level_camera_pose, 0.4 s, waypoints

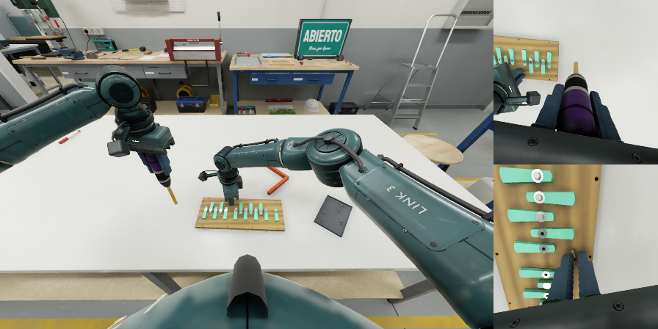R -60 538 390, 1 100 0, -22 1 98, 8. L -230 311 328, 0 100 2, -98 -1 18, 32. Base. Head 0 42. Camera 563, 0 67 74, 100 0 0
R485634348501600500478501598008 L442578332500600502402499518032 B500500500 E500500

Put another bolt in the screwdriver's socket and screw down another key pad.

R485635348501600500478500598000 L442577332500600502402500518000
